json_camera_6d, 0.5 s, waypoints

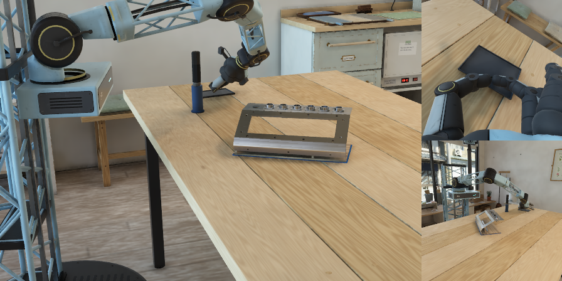R 29 -209 2431, -47 43 77, 66 -41 63, 0, tips 0 -13 158, 30 114 166, 0 10 160, -30 114 165. Camera 579, -3 -95 -31
{"arm": {"position": [0.029, -0.209, 2.431], "rotation": [-0.581, -0.809, 0.092, 0.664, -0.406, 0.627], "gripper": 0.000, "thumb": [0.000, -0.013, 0.158], "index": [0.030, 0.114, 0.166], "middle": [0.000, 0.010, 0.160], "ring": [-0.030, 0.114, 0.165]}}

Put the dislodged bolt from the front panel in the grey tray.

{"arm": {"position": [0.012, -0.205, 2.466], "rotation": [-0.574, -0.816, 0.064, 0.655, -0.411, 0.634], "gripper": 0.000, "thumb": [0.000, -0.012, 0.158], "index": [0.030, 0.113, 0.165], "middle": [0.000, 0.008, 0.159], "ring": [-0.030, 0.114, 0.166]}}
